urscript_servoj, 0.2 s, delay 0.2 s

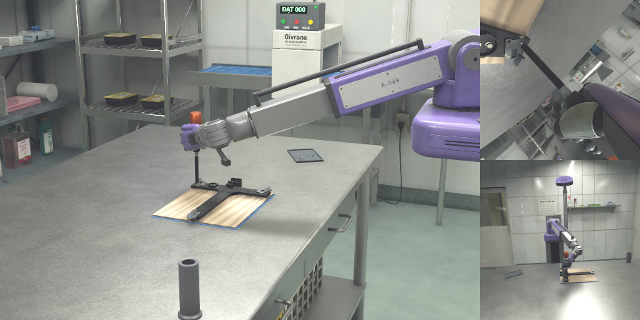R joints -19 72 189 -83 -60 2, 784 38 146, 17 -98 -9, 93 19 -30, 0, tips 36 65 102, 19 31 74, 6 29 74, -8 25 70, -20 27 71. Torso joints 684. Base. Camera -70 1789 652, 37 -89 -28, -92 -38 -1
servoj([-0.3395, 1.2494, 0.189, -1.4502, -1.0467, 0.0397])
rq_move(255)
set_thumb([0.036, 0.065, 0.102])
set_index([0.019, 0.031, 0.074])
set_middle([0.006, 0.029, 0.074])
set_ring([-0.008, 0.025, 0.070])
set_little([-0.020, 0.027, 0.071])
set_torso([0.684])
set_base([0.000, 0.000, 0.0000])

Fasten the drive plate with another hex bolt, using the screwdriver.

servoj([-0.3361, 1.2461, 0.187, -1.4546, -1.0447, 0.0453])
set_thumb([0.034, 0.069, 0.100])
set_index([0.020, 0.030, 0.070])
set_middle([0.006, 0.029, 0.072])
set_ring([-0.009, 0.028, 0.053])
set_little([-0.018, 0.027, 0.052])
set_base([0.000, 0.000, 0.0001])
